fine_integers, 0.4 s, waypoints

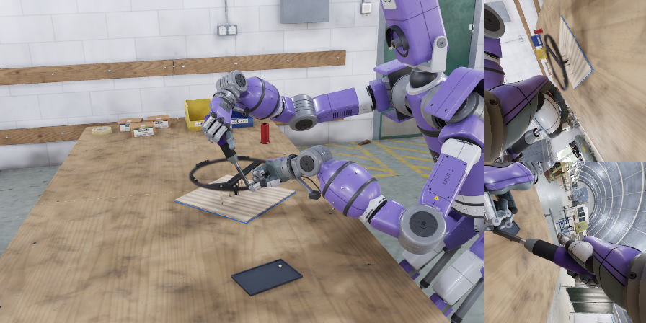R 714 9 286, 65 24 -72, -15 97 19, 0, tips 66 95 79, 21 36 82, 5 28 66, -12 26 53. L 603 22 159, 91 -11 -40, 18 97 14, 0, tips 18 -40 107, 20 -50 106, 7 -45 63, -10 -43 56. Base. Camera 775 1213 646, -13 -94 -32, -99 15 -4
71393,941,28602,-969,23948,3011,0,6552,9537,7920,2063,3578,8218,473,2784,6563,-1150,2551,5338,60319,2154,15936,2705,19677,183,0,1811,-3958,10669,1965,-4984,10647,671,-4490,6253,-1009,-4288,5571,0,0,0

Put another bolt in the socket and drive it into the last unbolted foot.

71376,943,28692,-944,24060,3057,0,6400,9566,7976,2088,3514,7460,507,3121,5843,-1095,2881,5061,60300,2145,15904,2717,19678,186,0,1911,-5253,9875,2165,-3984,10045,670,-4494,6250,-1007,-4280,5574,-1,4,0
